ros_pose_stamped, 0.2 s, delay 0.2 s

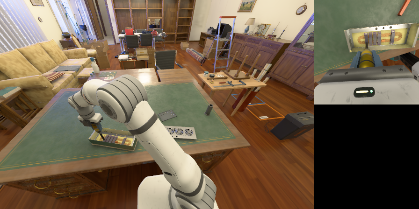R 438 461 167, 1 0 -100, -28 -96 0, 33. Base. Camera 7 140 709, 74 -9 -66, -12 -99 0
pose: {position: {x: 0.4378, y: 0.4613, z: 0.1668}, orientation: {x: -0.990, y: 0.142, z: -0.004, w: 0.001}}
gripper: {position: 0.0329}
base: {forward: 0.0000, left: 0.0000, turn_left: 0.000}

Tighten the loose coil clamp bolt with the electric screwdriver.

pose: {position: {x: 0.4758, y: 0.4496, z: 0.1638}, orientation: {x: -0.990, y: 0.142, z: -0.004, w: 0.001}}
gripper: {position: 0.0002}
base: {forward: -0.0001, left: 0.0000, turn_left: 0.000}
